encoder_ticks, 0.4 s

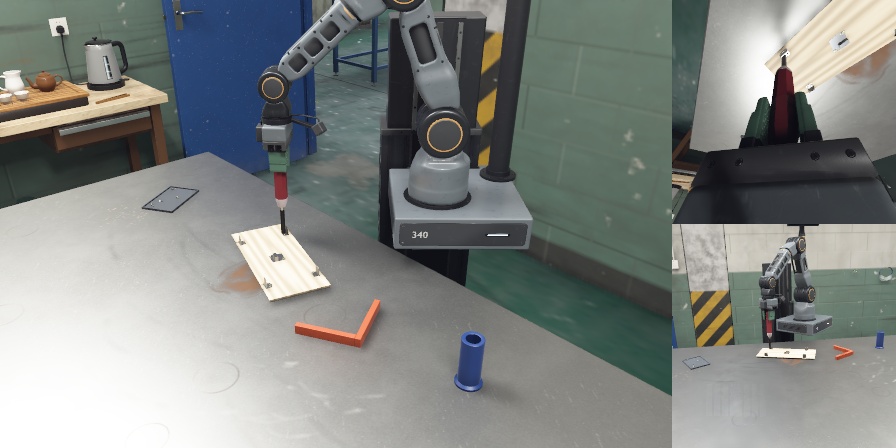R joints 91 11 121 0 47 2, 51 -369 957, 0 -1 -100, 100 -6 0, 28. Torso joints 480. Base. Camera 1337 -185 1477, -88 -4 -47, -3 100 -2
3086,2175,3428,2048,2583,2076,28,480,0,0,2048

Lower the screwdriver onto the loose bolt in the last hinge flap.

3084,2173,3429,2046,2587,2080,0,480,0,0,2048
